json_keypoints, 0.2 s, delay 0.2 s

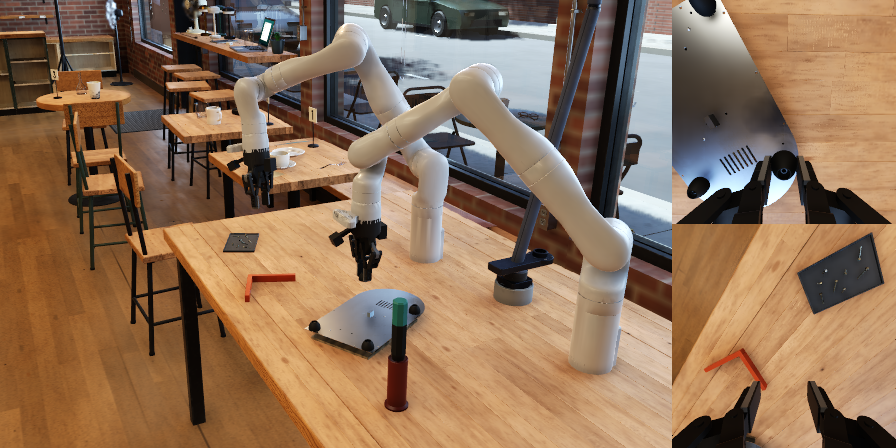R 508 -517 955, 1 16 -99, -78 -62 -11, 50. L 374 -137 861, 0 -2 -100, 1 -100 2, 26. Camera 1146 1254 1576, -42 -84 -35, -90 44 0
{"right": {"points": [507.3, -536.0, 1073.4, 535.3, -495.3, 958.7, 480.9, -538.3, 951.3]}, "left": {"points": [374.3, -133.8, 981.1, 374.4, -159.7, 861.6, 374.2, -113.4, 860.6]}}

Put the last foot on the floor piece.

{"right": {"points": [512.8, -615.4, 1042.3, 536.8, -581.9, 924.3, 488.9, -632.4, 920.8]}, "left": {"points": [374.4, -136.4, 976.1, 373.8, -146.0, 856.1, 373.8, -126.0, 856.1]}}
